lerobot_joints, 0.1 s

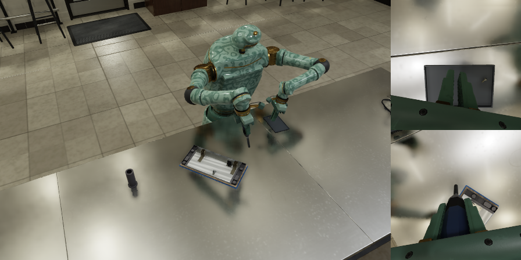R joints 122 39 -79 70 149 -129 -1, 637 -250 235, 4 22 -97, 99 -13 2, 30. L joints 115 34 -98 119 -110 83 -48, 464 61 56, 0 -23 -97, -95 32 -7, 8. Torso joints 147. Base. Camera 1472 -873 1192, -67 29 -68, 41 91 -2
{"right_j1.pos": 122.3, "right_j2.pos": 38.9, "right_j3.pos": -78.8, "right_j4.pos": 70.0, "right_j5.pos": 149.3, "right_j6.pos": -128.6, "right_j7.pos": -0.9, "right_grip.pos": 27, "left_j1.pos": 115.5, "left_j2.pos": 34.0, "left_j3.pos": -98.1, "left_j4.pos": 119.3, "left_j5.pos": -109.9, "left_j6.pos": 82.7, "left_j7.pos": -48.4, "left_grip.pos": 8, "t1.pos": 147.4, "forward.pos": 0.0, "left.pos": 0.0, "turn_left.pos": 0.0}

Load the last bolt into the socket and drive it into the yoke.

{"right_j1.pos": 124.8, "right_j2.pos": 40.5, "right_j3.pos": -79.4, "right_j4.pos": 69.9, "right_j5.pos": 144.6, "right_j6.pos": -131.6, "right_j7.pos": -2.2, "right_grip.pos": 0, "left_j1.pos": 120.6, "left_j2.pos": 31.5, "left_j3.pos": -102.6, "left_j4.pos": 124.5, "left_j5.pos": -111.3, "left_j6.pos": 89.2, "left_j7.pos": -53.1, "left_grip.pos": 8, "t1.pos": 147.5, "forward.pos": 0.0, "left.pos": 0.2, "turn_left.pos": 0.0}
